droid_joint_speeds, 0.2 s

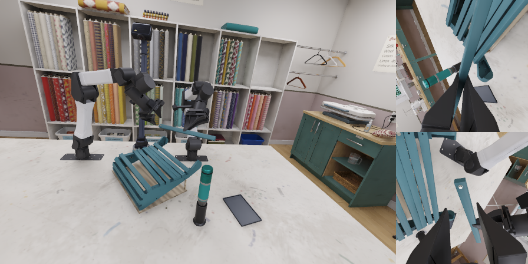R joints 60 13 65 68 61 27, 167 93 273, -19 67 -72, -61 50 62, 44. L joints -7 -49 115 70 70 53, 225 228 251, 68 -26 -69, -51 51 -70, 10. Camera 990 135 556, -91 18 -37, 15 98 11

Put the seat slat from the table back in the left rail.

[-0.02, 0.00, 0.00, -0.04, -0.06, 0.28, 0.42, 0.23, -0.04, 0.17, -0.23, -0.31, -0.02, 1.00]
